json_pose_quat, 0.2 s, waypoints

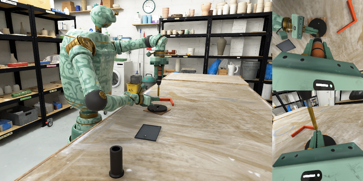R 470 -5 79, 73 67 -14, 67 -74 0, 2. L 477 4 223, 0 0 -100, 71 71 0, 32. Base. Camera 535 -1092 385, -18 96 -23, 98 18 0
{"right": {"position": [0.470, -0.005, 0.079], "rotation": [0.235, -0.705, -0.274, -0.610], "gripper": 0.002}, "left": {"position": [0.477, 0.004, 0.223], "rotation": [0.000, 0.383, 0.924, -0.002], "gripper": 0.032}, "base": [0.000, 0.000, 0.000]}

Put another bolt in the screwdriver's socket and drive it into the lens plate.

{"right": {"position": [0.471, -0.005, 0.080], "rotation": [0.249, -0.676, -0.262, -0.642], "gripper": 0.000}, "left": {"position": [0.477, 0.003, 0.223], "gripper": 0.022}}
